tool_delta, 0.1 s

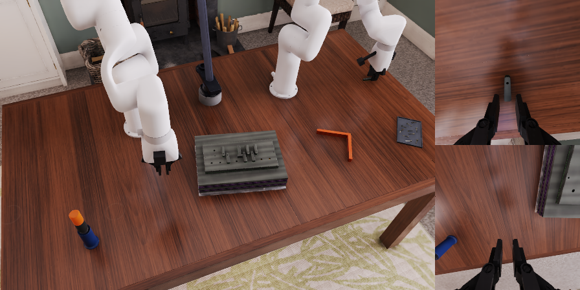R -162 899 655, -1 100 -1, 99 1 12, 16. L 724 1069 1312, 0 100 0, -20 0 98, 26. Camera 1861, 0 77 64, 100 -1 0

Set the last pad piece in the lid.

R500500500 L500500505500500500500
